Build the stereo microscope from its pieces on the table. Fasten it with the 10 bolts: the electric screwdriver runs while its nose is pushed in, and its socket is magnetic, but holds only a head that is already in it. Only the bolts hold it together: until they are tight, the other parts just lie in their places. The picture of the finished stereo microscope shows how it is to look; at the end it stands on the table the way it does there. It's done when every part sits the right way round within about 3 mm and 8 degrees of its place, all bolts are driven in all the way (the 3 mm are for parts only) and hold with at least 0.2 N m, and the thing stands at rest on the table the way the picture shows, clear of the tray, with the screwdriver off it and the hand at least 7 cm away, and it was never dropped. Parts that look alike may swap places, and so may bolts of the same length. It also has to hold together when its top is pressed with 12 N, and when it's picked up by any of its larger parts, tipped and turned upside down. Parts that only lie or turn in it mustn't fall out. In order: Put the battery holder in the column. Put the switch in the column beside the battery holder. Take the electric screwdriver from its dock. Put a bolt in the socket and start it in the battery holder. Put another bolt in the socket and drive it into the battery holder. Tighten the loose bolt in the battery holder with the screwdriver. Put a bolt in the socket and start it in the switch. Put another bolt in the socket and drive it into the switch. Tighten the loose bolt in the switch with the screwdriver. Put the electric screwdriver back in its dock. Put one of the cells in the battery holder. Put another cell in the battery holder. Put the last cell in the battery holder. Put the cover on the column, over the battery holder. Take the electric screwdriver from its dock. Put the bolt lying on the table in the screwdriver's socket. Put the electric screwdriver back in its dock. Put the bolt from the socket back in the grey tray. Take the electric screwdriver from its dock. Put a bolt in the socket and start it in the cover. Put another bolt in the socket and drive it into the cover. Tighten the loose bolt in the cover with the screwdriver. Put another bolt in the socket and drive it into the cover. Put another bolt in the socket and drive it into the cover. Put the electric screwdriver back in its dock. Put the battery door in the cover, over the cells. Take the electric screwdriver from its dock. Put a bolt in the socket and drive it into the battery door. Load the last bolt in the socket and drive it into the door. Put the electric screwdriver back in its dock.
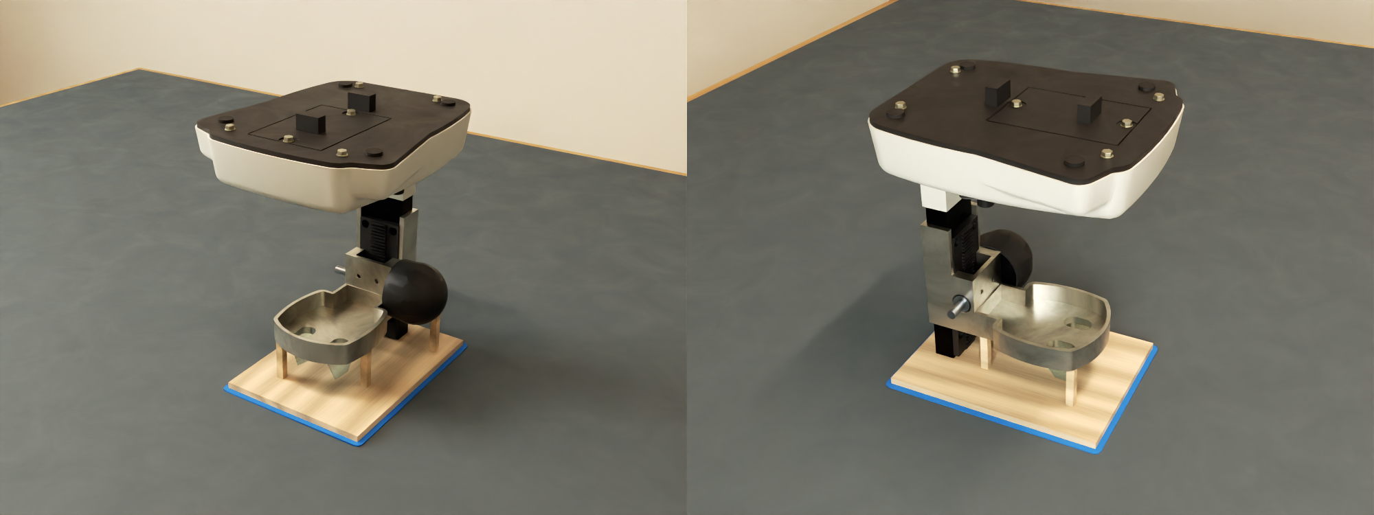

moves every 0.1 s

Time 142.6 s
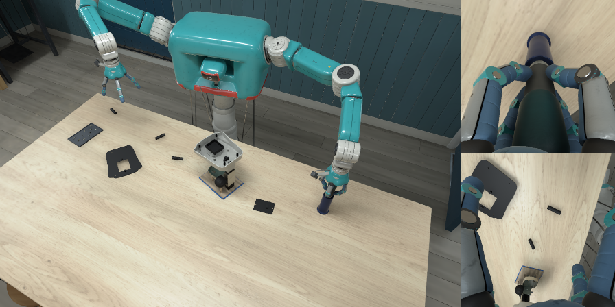C547 R380693526500600500595499531126t500427623i595500610m500573623r404500609e349624589 L590733419499600500421500561022t500520623i518500622m500484623r482500623e602660488

Ri502500498 Li470499481m501534474r534499476
Li470499481m501534474r534499476
Li470499481m501534474r534499476
R500499501t500503500m500497500 Li470499481m501534474r534499476
R495504502t500512500m500488500 L500496501i470499481m501534474r534499476
R489510504500501500500t500512500 L501493502i470499481m501534474r534499476
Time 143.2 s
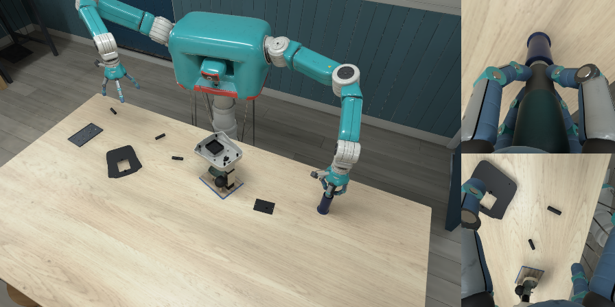C547 R379694526500600501595499531124t500431624i596500608m500568624r404500608e349625590 L590733419499600500421500561022t500520622i518500623m500484623r482500623e602660488

R478519505t500510499m500490499 L501485502i470499480r534499476
R468527506500502500500t500507499m500490499 L501476501i470499480r534499476
R462533506500503500500t500506500m500489500e492520511 L499466501i470499481r534499476
R461535505t500505500m500488500 L498460501i470499481r534499476
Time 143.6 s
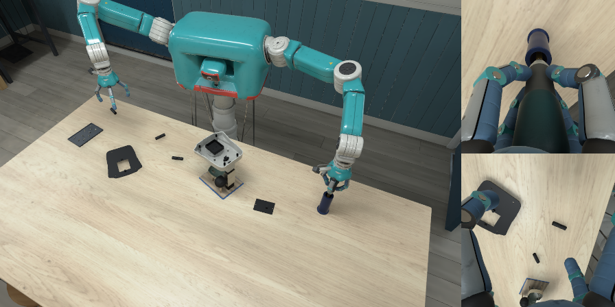C547 R367705528501600501596499528098t500444623i596500608m500555623r404500608e346631594 L590724419499600500421500561022t500520623i518500623m500484623r482500623e603656489

R461534505499502500500t500506500m500488500 L498457502i470499480m501534473r534499476
R462532505499503501500t500507500m500488497 L499457503i470499480m501534473r534499476
R461533506500503501500t500508500m500488493 L495458505i470499480m501534473r534499476
R460534505500502500500t500508500m500488489e496512496 L486461508501500502500i470499481m501534474r534499476
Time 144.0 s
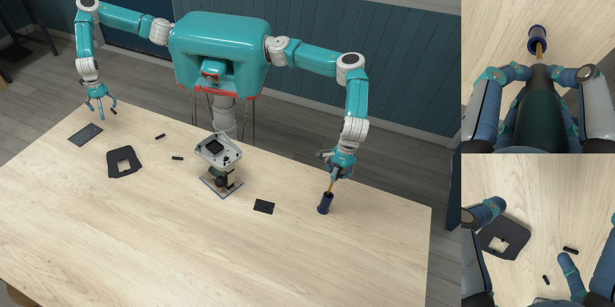C547 R350721529501600501597499525075t500451623i596500608m500540621r404500608e344636594 L588707420499600499421500561022t500520623i518500623m500484623r482500623e604649491

R460535506500502500500t500508498m500488490 L475467515502500504500i470499481m501534474r534499476
R461535507499503501500t500508496m500489494 L465474522502500505500i470499481m501534474r534499476
R462534506499503501500t500510493m500489498 L460479525502500506500i470499480m501534473r534499476
R461535506t500512490m500488500 L458481525502500506500i470499480m501534473r534499476
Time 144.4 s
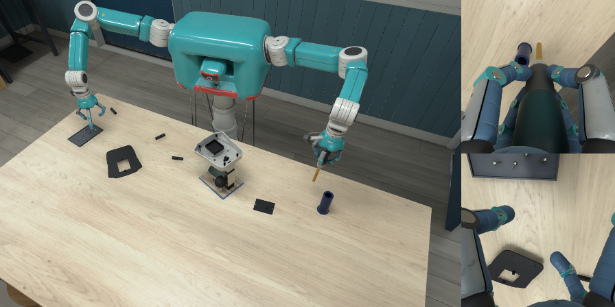C547 R332737532501600500598499521051t500462619i596500608m500526611r404500608e343642590 L574696428492600502421493561022t500520623i518500623m500484623r482500623e606645494

R462534505500502500500t500512492m500488500 L457481525502500507500i470499480m501534473r534499476
R464531505t500509495m500492500 L457482526503500507500i470499481m501534474r534499476e500492503
R473523503499502501500t500506498m500494499 L459481527503500507500i470499481m501534474r534499476
R482516502t500505499m500496499 L459479527502500507500i470499480m501534473r534499476
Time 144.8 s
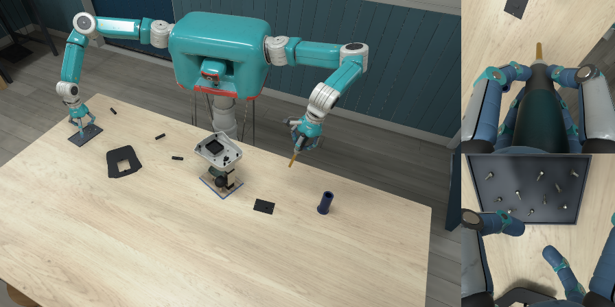C547 R317751533501600500598499519028t500475611i596500608m500516612r404500608e341649582 L555689439483598505422483560022t500520622i518500623m500484623r482500623e606642496

R491507501t500504500 L458479527502500507500i470498480m501534473r534499476
R497501501t500507500 L457480526502500507500i470498480m501534473r534499476
Rm500499500 L456481527502500506500i470498480m501534473r534499476
Rt500505500 L455482528503500506500i470498480m501534473r534499476e491493493
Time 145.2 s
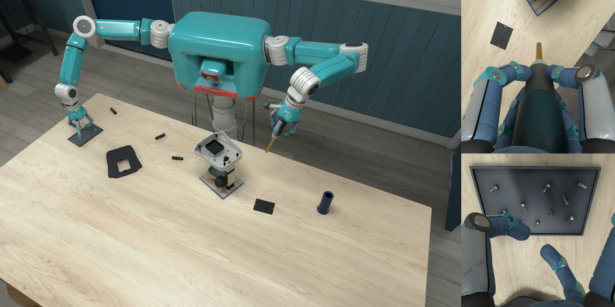C547 R315753533500600500598500518018t500481611i596500608m500513611r404500608e341651581 L537681450474596508424474560022t500520622i518500623m500484623r482500623e604640494

Rt500505500 L455485528503500507500i470498480m501534473r534499476
Rt500505500 L456491527502500507500i470498480m501534473r534499476
Rt500501499i499500501m500496498r501500501 L456495527502500507500i470498480m501534473r534498476
Rt500503497i495500504m500492495r503500503 L455497528502501507500i470498480m501534473r534498476
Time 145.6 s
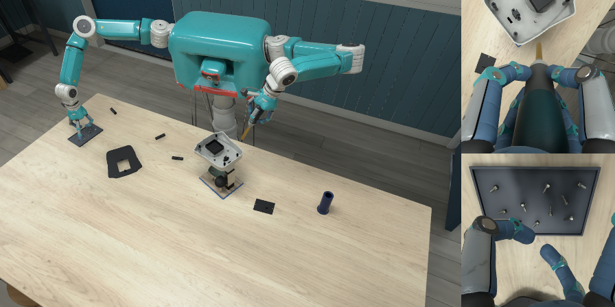C547 R315753533500600500598500518013t500486611i596500608m500512611r404500608e341651581 L517678462464593511427465558022t500520622i518500623m500484623r482500623e599639490

Rt500501500i501500500m500501500r499500500 L454499528502501507500i470498480m501534473r534498476e483499487
Ri501500499m500503502 L454500528503500508500i470498480m501534473r534498476
Rr499500499 L455500528503500508500i470498480m501534473r534498476
L455499527502500507500i470498480m501534473r534498476
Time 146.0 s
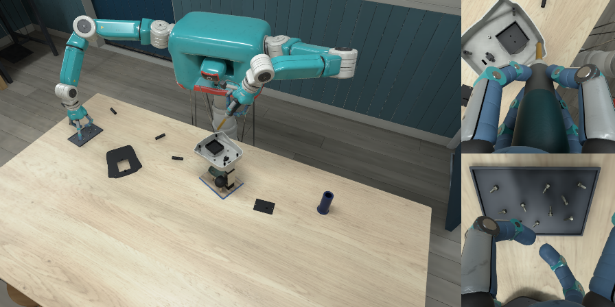C547 R315753533500600500598500518011t500487611i596500609m500512611r405500609e341651581 L496679474455588514431455557022t500520622i518500623m500484623r482500623e591639483

Rr499500499 L456499527502500507500t500478487i470498480m501534473r534498476e473498485
Rr498500498e500502501 L459499526502500506500i470498480m501534473r534498476
L469499520502500505500i470498480m501534473r534498476e478499490
Re499502501 L479498514501500504500i470498480m501534473r534498476
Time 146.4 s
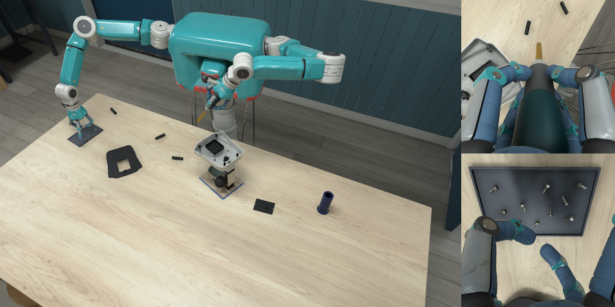C547 R315753534500600500598500518012t500487611i596500609m500513611r405500610e341651581 L479679484448583517435448556022t500520622i518500623m500484623r482500623e579639477

L490496507i470498480m501534473r534498476
L498499503i470498481m501534473r534498476
Li470498481m501534473r534498476
Li470498480m501534473r534498476
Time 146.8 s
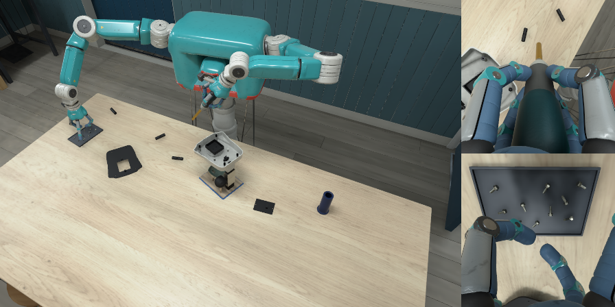C547 R315753533500600500598500518012t500487611i596500609m500513611r405500610e341651581 L476679485446582517437447556022t500520622i518500623m500484623r482500623e577638477

Li470498480m501534473r534498476
Li470498480m502534473r534498476
Li470498481m502534473r534498476
Li470498481m502534473r534498476
Li470498481m502534473r534498476
Li470498480m502534473r534498476
Li470498480m502534473r534498476
Li470498481m502534473r534498476
Li470498481m502534473r534498476
Li470498481m502534473r534498476
Li470498481m502534473r534498476
Li470498481m502534473r534498476
Li470498481m502534473r534498476
Li470498481m502534473r534498476
Li470498481m502534473r534498476
Li470498481m502534473r534498476
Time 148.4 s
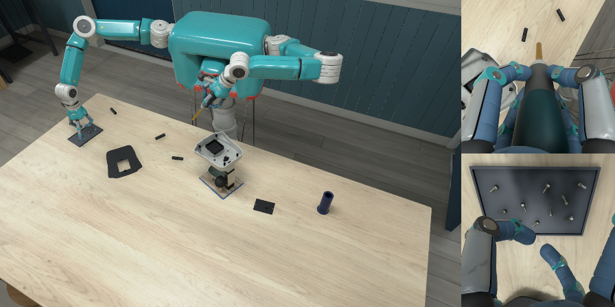C547 R315753533500600500598500518012t500487611i596500609m500513611r405500610e341651581 L476679485446582517437447556022t500520622i518500623m500484623r482500623e577638477

Li470498481m502534473r533498476
Li470498481m502534473r533498476
Li470498481m502534473r533498476
Li470498481m502534473r533498476
Li470498481m502534473r533498476
Li470498480m502535472r533498476
Li470498480m502535472r533498476
Li470498480m502535472r533498476
Li470498480m502534472r533498476
Li470498480m502535472r533498476
Li470498480m502535472r533498476
Li470498480m502534472r533498476
Li470498480m502534472r533498476
Li470498480m502534472r533498476
R502503497500498500500 Li470498480m502534472r533498476
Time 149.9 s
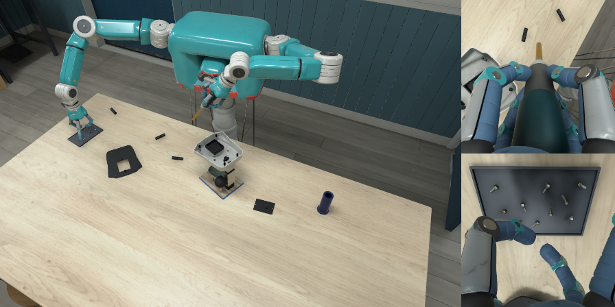C547 R315753533500600500598500518012t500487611i596500609m500513611r405500610e341651581 L476679485446582517437447556022t500520622i518500623m500484623r482500623e577638477

R505509492500494500500 Li470498480m502534472r533498476
R506513489500492500500 Li470498480m502534472r533498476
R507514489500491500500 Li470498480m502534472r533498476
R505510493500494500500 Li470498480m502534472r533498476
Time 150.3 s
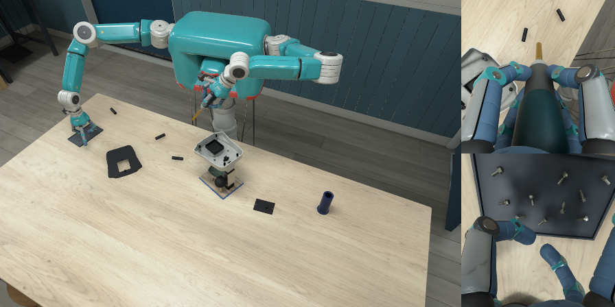C547 R317759529500600500596500529012t500487611i596500609m500513611r405500610e341655576 L476679485446582517437447556022t500520622i518500623m500484623r482500623e577638477

Li470498480m502534472r533498476
Li470498480m502534472r533498476
Li470498480m502534472r533498476
Li470498480m502534472r533498476
Li470498480m502534472r533498476
Li470498480m502534472r533498476
Li470498480m502534472r533498476
Li470498480m502535472r533498476
Li470498480m502535472r533498476
Li470498480m502535472r533498476
Li470498480m502535472r533498476
Li470498480m503535472r533498476
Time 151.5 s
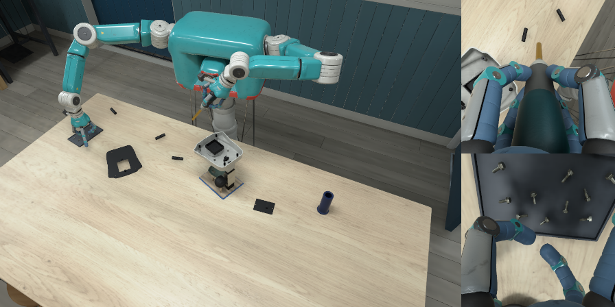C547 R318760528500600500595500530012t500487611i596500609m500513611r405500610e341656575 L476679485446582517437447556022t500520622i518500623m500484623r482500623e577638477

Li470498480m503535472r533498476
Li470498480m503535472r533498476
Li470498480m503535472r533498476
Li470498480m503535472r533498476
Li470498480m503535472r533498476
Li470498480m503535472r533498477
Li470498480m503535472r533498477
Li470498480m503535472r533498477
Li470498480m503535472r533498477
Li470498480m503535472r533498477
Li470498480m503535472r533498477
Li470498480m503535472r533498477
Li470498480m503535472r533498477
Li470498480m503535472r533498477
Lt501478487i470498480m503535472r533498477
Lt501478487i470498480m503535472r533498477
Li470498480m503535472r533498477
R501499501 Li470498480m503535472r533498477
R500503502500499500500 Li470498480m503535472r533498477
R499508503 Li470498480m503535472r533498477
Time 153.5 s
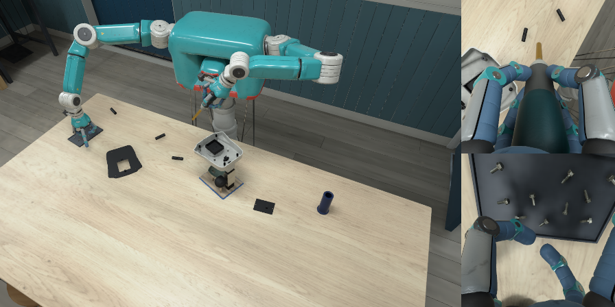C547 R318761529500600500595500531012t500487611i596500609m500513611r405500610e341656575 L476679485446582517437447556022t500520622i518500623m500484623r482500623e577638477

R498512504500499500500 Li470498480m503535472r533498477
R497513504500499500500 Li470498480m503535472r533498477
R499511503 Li470498480m503535472r533498477
R500507502 Li470498480m503535472r533498477
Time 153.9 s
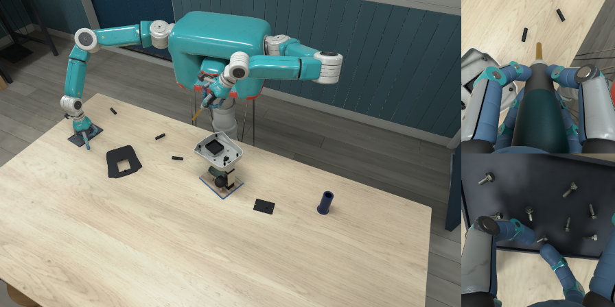C547 R317767530500600501595499532012t500487611i596500609m500513611r405500610e341661573 L476679485446582517437447556022t500520622i518500623m500484623r482500623e577638477

R501504501 Li470498480m503535472r533498477
R501502500 Li470498480m503535472r533498477
R501502500 Li470498480m503535472r533498477
Li470498480m503535472r533498477
Li470498480m503535472r533498477
Rm500502502 Li470498480m503535472r533498477
Li470497480m503535472r533498477
R501502500t500500501 Lt501478488i470497480m503535472r533498477
R501503500r499500499 Lt501478488i470497480m503535472r533498477
Rt500504500m500497501 Li470497480m503535472r533498477
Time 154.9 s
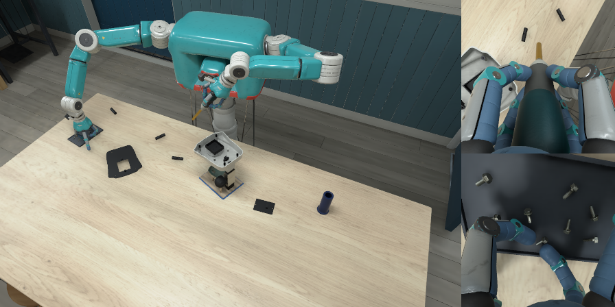C547 R317768530500600501595499532011t500488611i597500608m500512610r405500610e341661573 L476679486446582517437447556022t500520623i518500623m500484623r482500623e577638477

Rt500504500 Lt501478487i470497480m503535472r533498477
Rt500504500m500496501r498500498 Lt501478487i470497480m503535472r533498477
Rt500504501m500497501 Lt501478487i470497480m503535472r533498477
Rt500504501m500496501 Lt501478487i470497479m503535472r533498477
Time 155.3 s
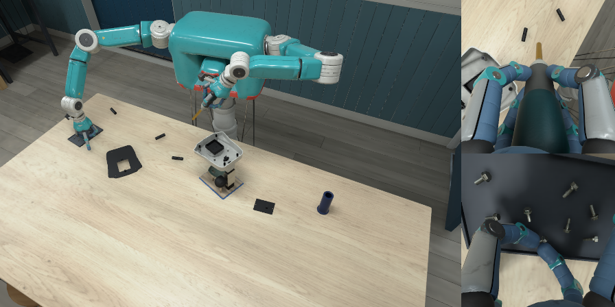C547 R317768530501600501595499532001t500493611i597500608m500508610r406500611e341662573 L476679486446582517437447556022t500520623i518500623m500484623r482500623e577638477

Rt500504501m500496501 Lt501478487i470497479m503535472r533498477
Rt500503500m500496500 Lt501478487i470497479m503535472r533498477
Rt500500499m500499499 Lt501478487i470497480m503535472r533498477
Rt500502498i496500503m500496497r500500499 Lt501478487i470497480m503535472r533498477
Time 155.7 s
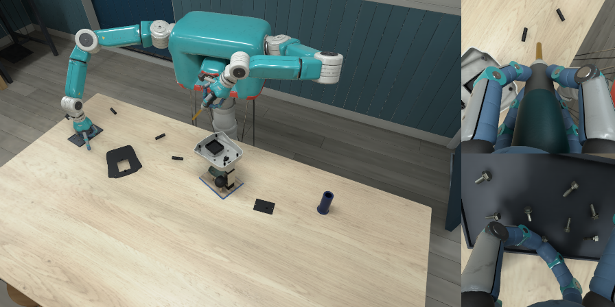C547 R317767530501600500595499532000t500496611i597500608m500507611r406500611e341661573 L476679486446582517437447556022t500520623i518500622m500484623r482500623e577638477

Ri495500504r502500502 Lt501478487i470497480m503535472r533498477
Rr503500502 Lt501478487i470497480m503535472r533498477
Ri495500504r502500502 Lt501478487i470497480m503535472r533498477
Rr502500501 Lt501478487i470497480m503535472r533498477
Ri495500504r504500503 Lt501478488i470497480m503535472r533498478
Ri495500504 Lt501478488i470497480m503535472r532498478
Rt500505497m500492495r504500503 Lt501478487i470497480m503535472r533498477
Rt500506495m500490493 Lt501478487i470497480m503535472r533498477
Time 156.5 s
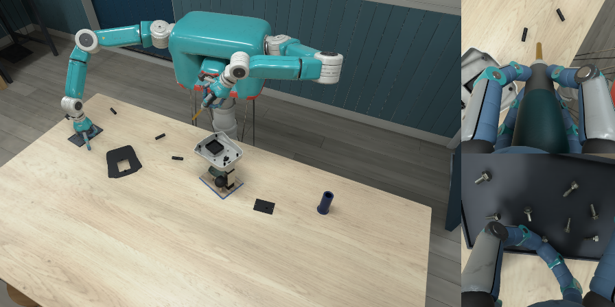C547 R317768530501600501595499532000t500496611i595500609m500507611r411500614e341661573 L476679486446582517437447556022t500520623i518500623m500484623r482500623e577638477

R500501501t500507495m500489492 Lt501478487i470497480m503535472r533498477
R499498500t500507494m500488491 Lt501478488i470497480m503535472r533498478
R500492500499499500500i495500504r504500503 Lt501478488i470497480m503535472r533498478
R503484501499498500500t500508494i495500504m500487490r504500503 Lt501478487i470497480m503535472r533498477
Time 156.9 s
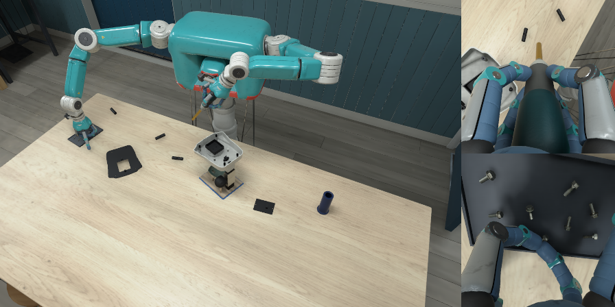C547 R317766529501600500594499533000t500496611i592500612m500507611r413500616e341661573 L476679485446582517437447556022t500520623i518500623m500484623r482500623e577638477

R512478498499489498500t500508493i495500504m500486489r503500502 Lt501478487i469497480m503535472r533497477
R524476494497476495500i495500504r501500501 Lt501478487i469497480m503535472r533497477
R535477490495464493500i494500504 Lt501478488i469497480m503535472r532497477
R542480489494458492500t500509493i494500504r501500500 Lt501478488i469497480m503535472r532497477
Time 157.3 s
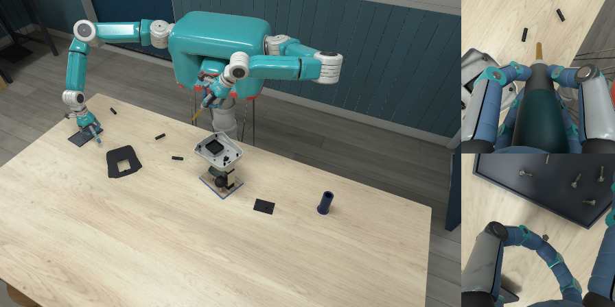C547 R329757526509600497573495568000t500496611i586500616m500507611r415500617e341655578 L476679485446582517437447556022t500520623i518500623m500484623r482500623e577638477

R546483489492455492500i494500503r501500500 Lt501478487i469497479m503535472r532497477
R546485490490455493500i494500503r501500501e500494505 Lt501478487i469497479m503535472r533497477
R545486490488455493500i494500503m500486488r504500502 Lt501478487i469497479m503535472r532497477
R545486488486455493500 Lt501478488i469497480m503535472r532497477
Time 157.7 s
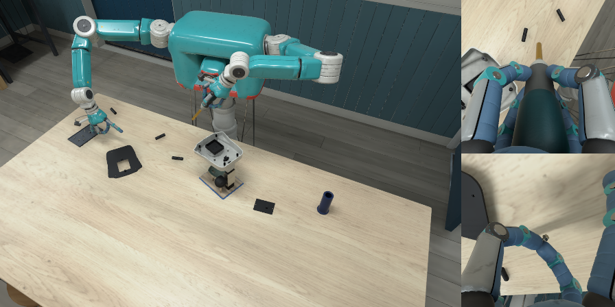C547 R349751521523597493515504599000t500496611i580500619m500507611r418500619e341652581 L476679485446582517437447556022t500520623i518500623m500484623r482500623e577638477

R545487488485456494500i497500502r502500501 Lt501478488i469497480m503535472r532497477
R547488487484456495500i497500502r502500501 Lt501478487i469497479m503535472r532497477
R547489487482457495500i497500502r503500501 Lt501478487i469497479m503535472r532497477
R547487486480458495500r502500501e501503492 Lt501478487i469497479m503535472r532497477
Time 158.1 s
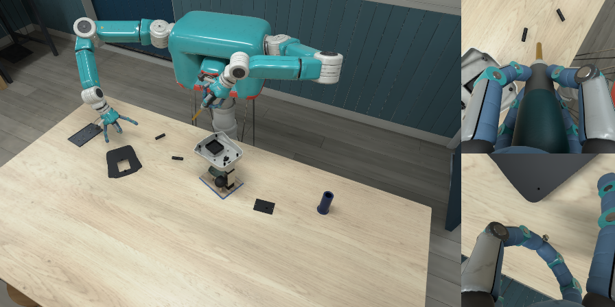C547 R367747516535593489460526588000t500496611i577500621m500507611r421500620e341654580 L476679485446582517437447556022t500520623i518500623m500484623r482500623e577638477

R547485486479458496500r502500501 Lt501478488i469497480m503535472r532497478
R547485486477458497500r503500501 Lt501478488i469497480m503535472r532497478
R547485487475460497500r502500501 Lt501478487i469497479m504535472r532497477
R547486488474461497500r502500501 Lt501478487i469497479m504535472r532497477
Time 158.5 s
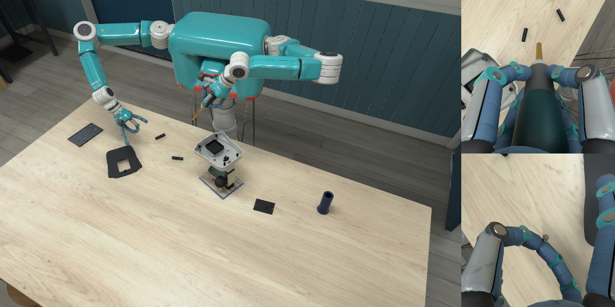C547 R391740509550585484419553527000t500496611i575500622m500507611r424500622e341656576 L476679485446582517437447556022t500520623i518500623m500484623r482500623e577639477

R546486488473461498500 Lt501478487i469497479m504535472r532497477
R545487488471463499500 Lt501478488i469497480m504535472r532497478
R545488488470464499500 Lt501478488i469497480m504535472r532497478
R546489487469465499500e505516481 Lt501478488i469497480m504535472r532497478
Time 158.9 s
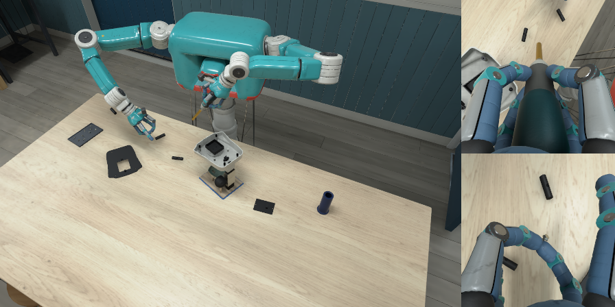C547 R411735503562576480424551459000t500496611i575500622m500507611r424500622e342662570 L476679485446582517437447556022t500520623i518500623m500484623r482500623e577639477

R547489486467466500500 Lt501478487i469497479m504535472r532497477
R547488486465467501500 Lt501478487i469497479m504535472r532497477
R546489488465469501500 Lt501478488i469497480m504535472r532497478
R545490489464470501500 Lt501478488i469497480m504535472r532497478
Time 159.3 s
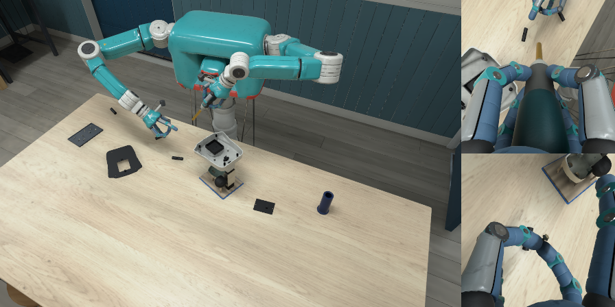C547 R431731497572565476457515411000t500496611i575500622m500507611r425500622e345671561 L476679485446582517437447556022t500520623i518500623m500484623r482500623e577638476

R540491491467474501500e510521481 Lt501478488i469497480m504535472r532497478
R531492494474481501500 Lt501478487i469497479m504535472r532497477
R519494497484488501500 Lt501478487i469497479m504535472r532497477
R508495499493495500500 Lt501478488i469497480m504535472r532497478
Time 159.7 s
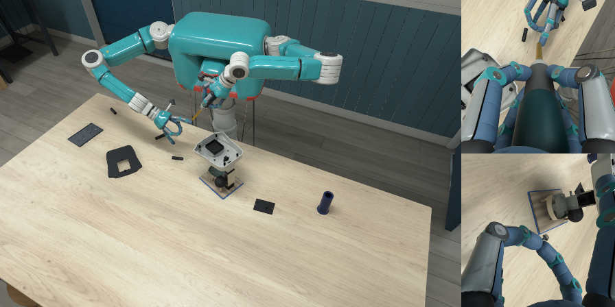C547 R443728495578558475482483403000t500496611i575500622m500507611r425500622e349678555 L476679485446582517437447556022t500520623i518500623m500484623r482500623e577639477

Lt501478488i469497480m504535472r532497478
Lt501478488i469497480m504535472r532497478
Lt501478487i469497479m504535472r532497477
Lt501478487i469497479m504535472r532497477
Rt500511490m500482484 L499499502t501478487i469497479m504535472r532497477
Rt500513488m500480480 L495505502t501478488i469497480m504535472r532497478
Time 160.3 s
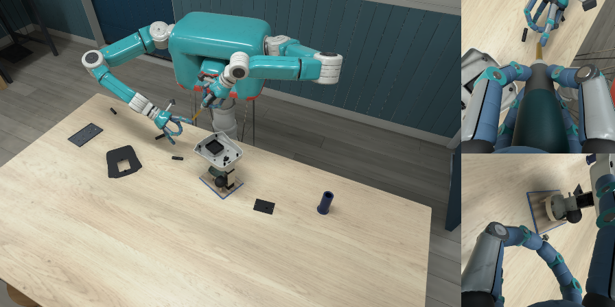C547 R443728495578557475481483403000t500496611i575500622m500507611r425500622e349679555 L476679485446582517437447556022t500520623i518500623m500484623r482500623e577639477

L490512503t501478488i469497480m504535472r532497478
Rm500479479 L484520504i469497479m504535472r532497477
L481525505500500501500t501478487i469497479m504535472r532497477
L483522505t501478487i469497479m504535472r532497477
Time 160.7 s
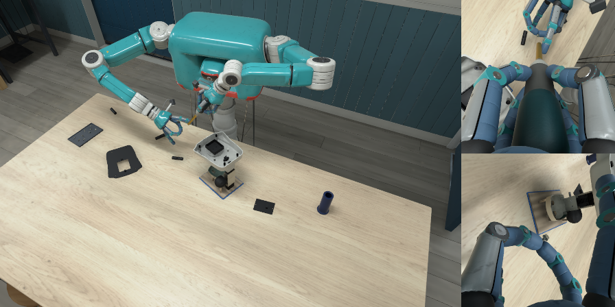C547 R443728495578557475481483403000t500496611i575500622m500507611r425500622e349679555 L469688487446582517437446556022t500520623i518500623m500484623r482500623e571643473

L487516504t501478488i469497479m504535472r532497478
L492510503t501478488i469497479m504535472r532497478e490501497
L496505502t501478488i469497479m504535472r532497478
Lt501478487i469497479m504535472r532497477
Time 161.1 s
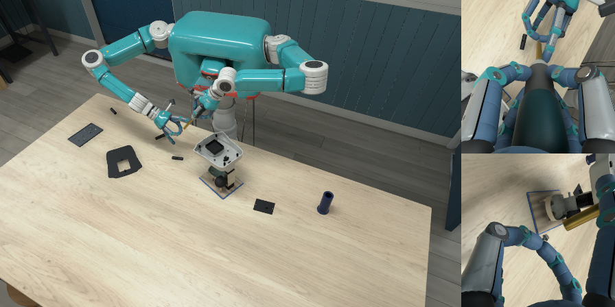C547 R443728495578557475481483403000t500496611i575500622m500507611r425500622e349678555 L465694487445582517437446556022t500520623i518500623m500484623r482500623e566644472

Lt501478488i469497479m504535472r532497478
Lt501478488i469497479m504535472r532497478
Lt501479488i469497479m504535472r532497478
Lt501478488i469497479m504535472r532497478
Lt501478488i469497479m504535472r532497478
Lt501478488i469497479m504535472r532497478
Lt501479488i469497479m504535472r532497478
Lt501479488i469497479m504535472r532497478
Lt501478488i469497479m504535472r532497478
Lt501478488i469497479m504535472r532497478
Lt501478488i469497479m504535472r532497478
Lt501479488i469497479m504535472r532497478
Lt501479488i469497479m504535472r532497478
Lt501479488i469497479m504535472r532497478
Lt501478488i469497479m504535472r532497478
Lt501478488i469497479m504535472r532497478
Lt501479488i469497479m504535472r532497478
Lt501479488i469497479m504535472r532497478
Lt501479488i469497479m504535472r532497478
Lt501479488i469497479m504535472r532497478
Lt501479488i469497479m504535472r532497478
Lt501479488i469497479m504535472r532497478
Lt501479488i469497479m504535472r532497478
L500498501t501479488i469497479m504535472r532497478
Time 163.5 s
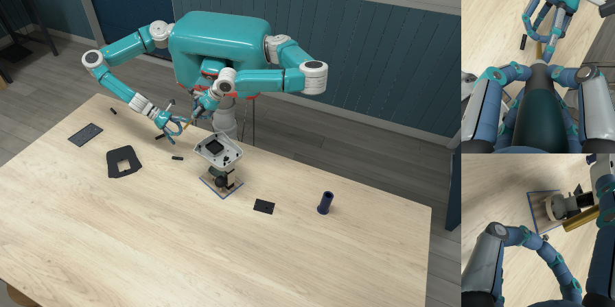C547 R443728495578557475481483403000t500496611i575500622m500507611r425500622e349678555 L465694488445582517437446556022t500520623i518500623m500484623r482500623e566644472

L498501502t501479488i469497479m504535472r532497478
L497503502t501479488i469497479m504535472r532497478
L497503502t501479488i469497479m504535472r532497478
L497502502t501479488i469497479m504535472r532497478
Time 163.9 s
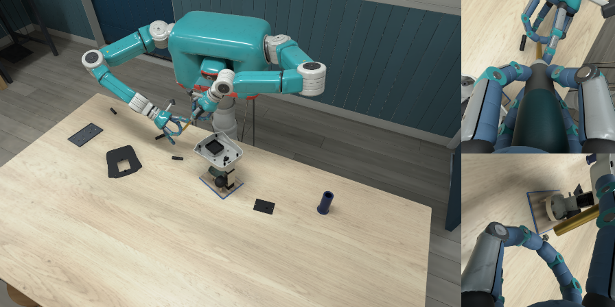C547 R443728495578557475481483403000t500496611i575500622m500507611r425500622e349678555 L464697488445582517437446556022t500520623i518500623m500484623r482500623e565645471

Lt501479488i469497479m504535472r532497478
L500498502t501479488i469497479m504535472r532497478
Lt501479488i469497479m504535472r532497478
Lt501479488i469497479m504535472r532497478
Lt501479488i469497479m504535472r532497478
Lt501479488i469497479m504535472r532497478
Lt501479488i469497479m504535472r532497478
Lt501479488i469497479m504535472r532497478
Lt501479488i469497479m504535472r532497478
Lt501479488i469497479m504535472r532497478
Lt501479488i469497479m504535472r532497478
Lt501479488i469497479m504535472r532497478
Lt501479488i469497479m504535472r532497478
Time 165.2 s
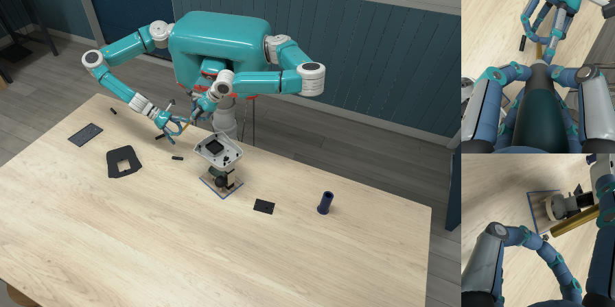C547 R443728495578557475481483403000t500496611i575500622m500507611r425500622e349678555 L463697488445582517437446556022t500520623i518500623m500484623r482500623e564646471

Lt501479488i469497479m504535472r532497478
Lt501479488i469497479m504535472r532497478
Lt501479488i469497479m504535472r532497478
Lt501479488i469497479m504535472r532497478
Lt501479488i469497479m504535472r532497478
Lt501479488i469497479m504535472r532497478
Lt501479488i469497479m504535472r532497478
Lt501479488i469497479m504535472r532497478
Lt501479488i469497479m504535472r532497478
Lt501479488i469497479m504535472r532497478
Lt501479488i469497479m504535472r532497478
Lt501479488i469497479m504535472r532497478
Lt501479488i469497479m504535472r532497478
L500498500t501479488i469497479m504535472r532497478
L498500500t501479488i469497479m504535472r532497478
L498501501t501479488i469497479m504535472r532497478
L498500501t501479488i469497479m504535472r532497478
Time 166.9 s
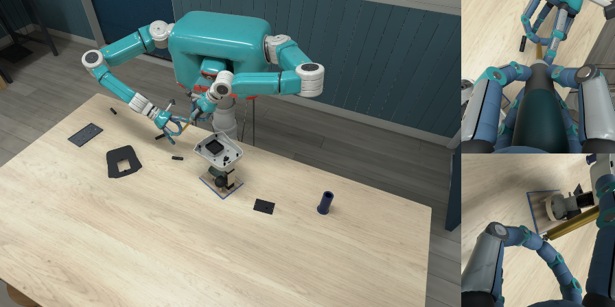C547 R443728495578557475481483403000t500496611i575500622m500507611r425500622e349678555 L463698488445582517437446556022t500520623i518500623m500484623r482500623e564646471

L499500501t501479488i469497479m505535472r532497478
Rm500479478 Lt501479488i469497479m505535472r532497478
L500499501500499500500t501479488i469497479m505535472r532497478
L500498502501498500500t501479488i469497479m505535472r532497478
